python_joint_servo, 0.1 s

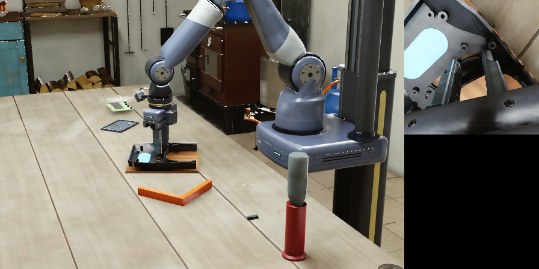R joints 5 41 97 -1 43 -138, 478 -41 29, 0 -1 -100, -73 -68 1, 28. Torso joints 430. Base. Camera 966 1583 604, -34 -89 -30, -94 35 -1
arm.servo_j([0.093, 0.712, 1.689, -0.012, 0.743, -2.404])
arm.gripper.move(0.028)
torso.move(0.430)
base.move(0.000, 0.000, 0.000)

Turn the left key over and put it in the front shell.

arm.servo_j([0.093, 0.716, 1.687, -0.012, 0.740, -2.403])
arm.gripper.move(0.025)
